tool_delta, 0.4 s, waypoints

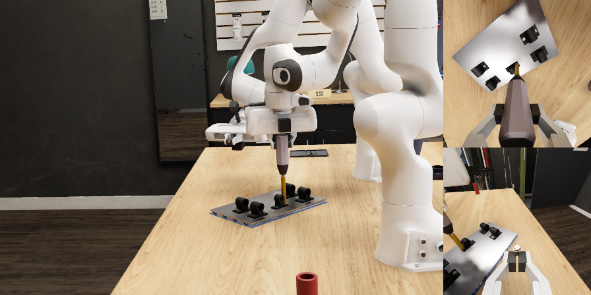R 6 426 2002, -35 18 -92, -93 0 36, 3. L 152 404 1825, 0 100 1, 99 0 12, 33. Camera 600, -1 22 98, 100 5 0

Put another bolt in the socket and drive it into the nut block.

R500500500500500500497 L500501484500500500490
